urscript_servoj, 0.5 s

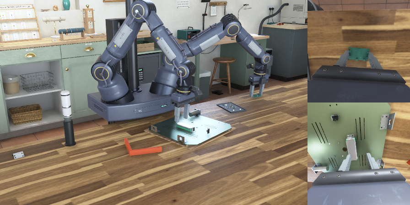R joints -50 52 -25 101 7 46 15, 388 17 77, -11 -1 -99, 21 -98 -1, 48. L joints 42 44 -45 76 20 52 -88, 219 686 32, -13 2 -99, 11 99 0, 61. Torso joints 482. Base. Camera 1547 -836 614, -81 50 -31, 53 85 -2
servoj([-0.8662, 0.9112, -0.4294, 1.7639, 0.1219, 0.8042, 0.2580]) # right
rq_move(144) # right
servoj([0.7372, 0.7722, -0.7784, 1.3204, 0.3550, 0.9014, -1.5326]) # left
rq_move(115) # left
set_torso([0.482])
set_base([0.000, 0.000, 0.0000])

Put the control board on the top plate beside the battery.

servoj([-0.5980, 0.7807, -0.4633, 1.8552, 0.0848, 0.7944, -0.0388]) # right
servoj([0.4597, 0.5711, -0.8597, 1.6156, 0.2065, 0.8129, -1.5646]) # left
rq_move(137) # left
